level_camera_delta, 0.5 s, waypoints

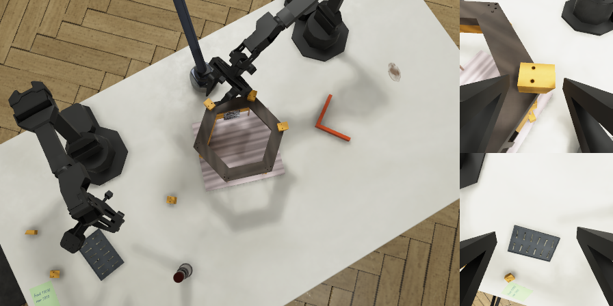R -344 1146 42, -1 100 -3, 87 -1 -50, 66. L -44 1198 399, -55 63 -55, -69 3 72, 44. Camera 1414, 0 98 19, 100 0 0

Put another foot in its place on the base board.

R500500500500500500500 L511488510500501500499
